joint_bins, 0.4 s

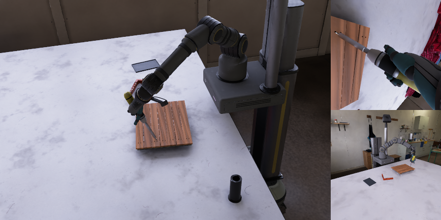R joints -47 47 -17 71 -29 59 10, 530 193 915, -12 -74 -66, 86 26 -44, 0, tips 55 81 66, 17 29 69, 4 23 56. Torso joints 530. Base. Camera 575 1418 1802, -10 -80 -59, -98 18 -6

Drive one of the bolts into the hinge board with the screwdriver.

128 130 128 127 128 127 129 0 128 128 128 128 128 128 128 128 128 128 128 128 128
